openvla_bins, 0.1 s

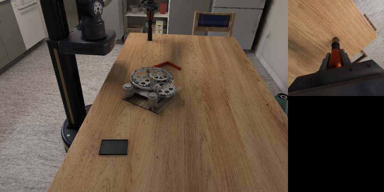R 52 -653 1780, -1 82 57, -80 -35 49, 33. Base. Camera 1439, 1 -82 -57

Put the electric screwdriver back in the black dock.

128 129 128 128 128 128 0 128 128 128
